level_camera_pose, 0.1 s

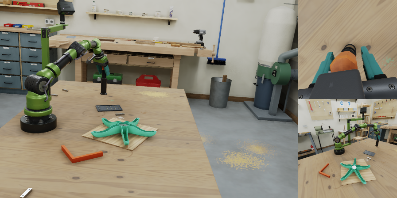R -271 474 2037, 24 91 33, 81 0 -58, 56. Camera 626, 2 30 95, 100 -7 0
R432619759524591533581500442056

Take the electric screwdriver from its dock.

hold
